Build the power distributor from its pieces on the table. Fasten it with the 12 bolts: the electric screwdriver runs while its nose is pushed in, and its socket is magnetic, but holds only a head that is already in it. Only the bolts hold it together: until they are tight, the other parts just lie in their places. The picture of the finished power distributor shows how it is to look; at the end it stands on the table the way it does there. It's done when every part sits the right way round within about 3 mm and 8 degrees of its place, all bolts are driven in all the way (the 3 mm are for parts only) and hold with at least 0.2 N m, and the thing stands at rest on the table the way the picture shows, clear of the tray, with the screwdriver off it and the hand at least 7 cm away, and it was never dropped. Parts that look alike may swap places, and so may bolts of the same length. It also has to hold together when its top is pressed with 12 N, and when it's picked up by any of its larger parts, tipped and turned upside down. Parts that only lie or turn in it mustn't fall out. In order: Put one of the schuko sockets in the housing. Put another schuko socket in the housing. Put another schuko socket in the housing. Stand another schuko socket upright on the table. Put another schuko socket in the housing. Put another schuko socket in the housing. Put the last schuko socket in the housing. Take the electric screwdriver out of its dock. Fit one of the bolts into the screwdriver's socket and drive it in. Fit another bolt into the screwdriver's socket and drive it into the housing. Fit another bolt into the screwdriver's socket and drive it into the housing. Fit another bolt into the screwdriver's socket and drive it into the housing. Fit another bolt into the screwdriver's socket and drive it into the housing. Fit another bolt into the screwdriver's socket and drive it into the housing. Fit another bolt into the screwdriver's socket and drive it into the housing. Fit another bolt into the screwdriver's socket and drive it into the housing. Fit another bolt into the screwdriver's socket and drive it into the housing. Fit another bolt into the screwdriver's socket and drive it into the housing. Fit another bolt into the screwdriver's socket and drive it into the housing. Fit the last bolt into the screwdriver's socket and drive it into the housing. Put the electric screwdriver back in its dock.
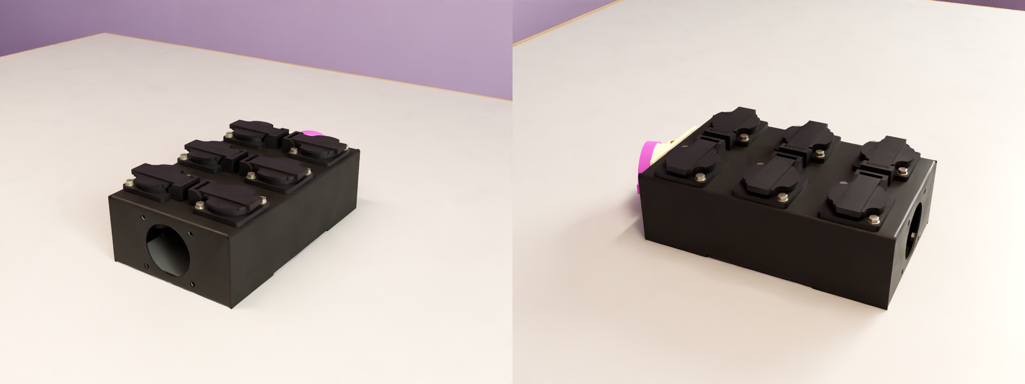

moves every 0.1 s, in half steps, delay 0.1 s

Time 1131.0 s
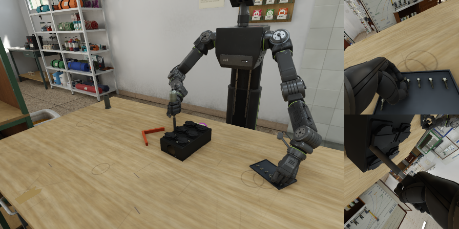C525 R489601467423510438563516424000t530553586i517529561m504526563r493523560l482523559e506588586 L591647401472594521560500580001t514470591i515451592m505464562r492467555l482467550e639584477

hold
Rl498512479
Rt498502499m500512484l499512479
Rr498514483
Rt497503498
hold
Rt498502499
Rt499501500
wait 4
Ri499507483m501512484l498511479
hold
hold
Rt498502499
Rm500512484 Lt500499500
Rt498503499 Lt500495500i500505500
Rr499514482l499512479
Rt497503498 Lt500495500i501505500
Rl500512478 Lt500500499i500501499
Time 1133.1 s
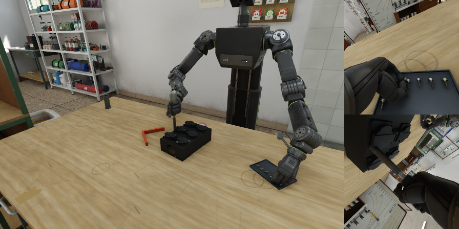C525 R489601467423510438563516424000t530554586i516529561m505526563r493523560l482523559e506588586 L591647401472594521560500580000t514467591i516455592m505464562r492467555l482467550e639584477

Rt497503498 Lt501498498i501503498m500500499r499500499l500500499
Rt499502499 L501500504t501496497i501504497m500500498r500500498l500500498
Rt499501500 Lt501495497i501505497m500500497r500500497
Lm500500497l501500498
